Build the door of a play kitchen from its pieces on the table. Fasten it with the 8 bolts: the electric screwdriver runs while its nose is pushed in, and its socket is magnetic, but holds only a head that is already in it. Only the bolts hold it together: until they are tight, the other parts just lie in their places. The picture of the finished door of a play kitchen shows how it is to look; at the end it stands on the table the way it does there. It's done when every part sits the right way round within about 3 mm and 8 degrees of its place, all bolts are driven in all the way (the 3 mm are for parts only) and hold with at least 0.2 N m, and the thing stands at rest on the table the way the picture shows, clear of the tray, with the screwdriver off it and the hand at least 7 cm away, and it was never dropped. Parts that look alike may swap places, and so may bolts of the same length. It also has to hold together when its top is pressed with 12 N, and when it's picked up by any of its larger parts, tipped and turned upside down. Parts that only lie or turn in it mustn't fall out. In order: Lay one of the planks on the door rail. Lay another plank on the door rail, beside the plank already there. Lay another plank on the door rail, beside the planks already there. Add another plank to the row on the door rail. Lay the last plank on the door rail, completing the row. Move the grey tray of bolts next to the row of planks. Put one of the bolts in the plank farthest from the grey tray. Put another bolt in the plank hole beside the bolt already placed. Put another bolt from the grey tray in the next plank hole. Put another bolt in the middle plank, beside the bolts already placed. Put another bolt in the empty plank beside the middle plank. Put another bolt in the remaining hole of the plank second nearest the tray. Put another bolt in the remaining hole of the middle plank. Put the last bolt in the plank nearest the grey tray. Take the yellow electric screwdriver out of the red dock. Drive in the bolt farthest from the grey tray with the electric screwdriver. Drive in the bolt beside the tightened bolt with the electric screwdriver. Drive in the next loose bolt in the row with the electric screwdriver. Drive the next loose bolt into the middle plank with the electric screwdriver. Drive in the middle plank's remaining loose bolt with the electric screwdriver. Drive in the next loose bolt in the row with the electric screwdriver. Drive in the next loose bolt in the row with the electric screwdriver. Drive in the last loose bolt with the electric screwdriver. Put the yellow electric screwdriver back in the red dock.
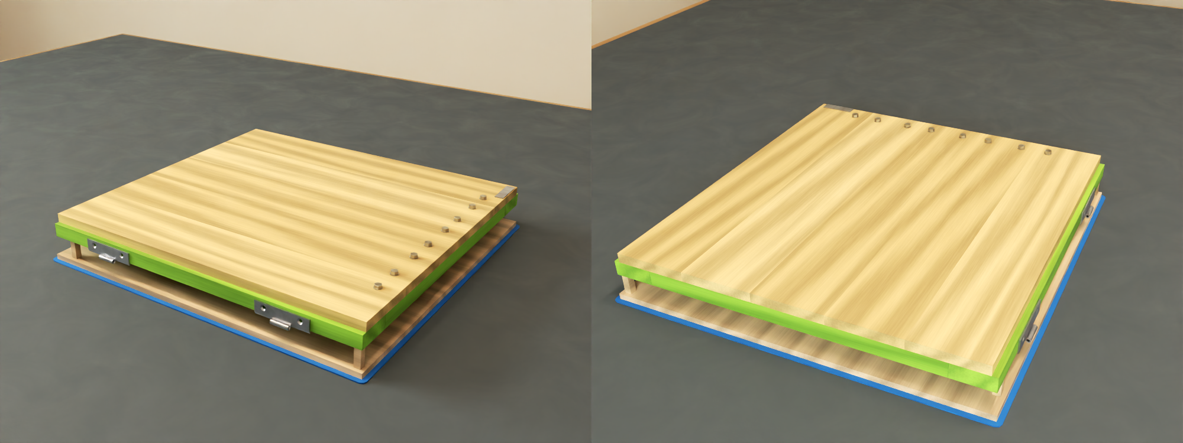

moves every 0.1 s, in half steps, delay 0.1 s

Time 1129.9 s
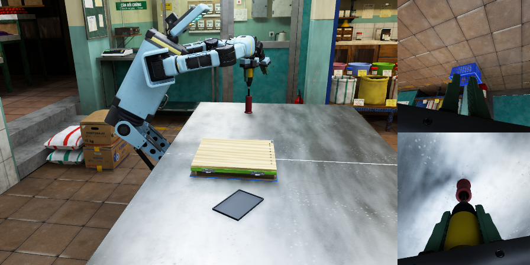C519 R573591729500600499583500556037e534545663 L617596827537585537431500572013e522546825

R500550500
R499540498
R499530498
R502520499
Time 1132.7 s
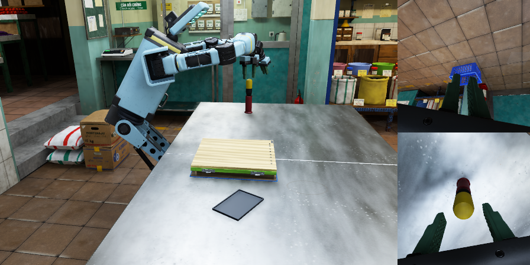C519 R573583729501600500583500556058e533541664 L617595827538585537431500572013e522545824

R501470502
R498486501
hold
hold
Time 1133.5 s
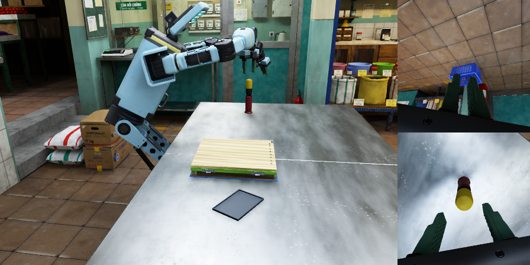C519 R573577729500600499583500556058e533538665 L617596827538585537431500572013e522545824

hold
hold
hold
hold
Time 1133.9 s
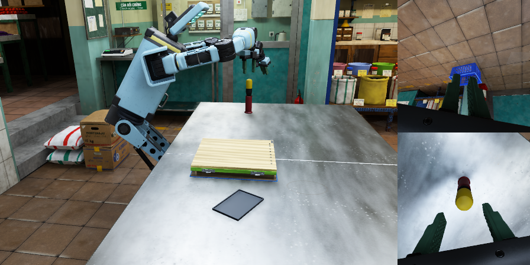C519 R573577729500600499583500556058e533538665 L617596827538585537431500572013e522545824

done
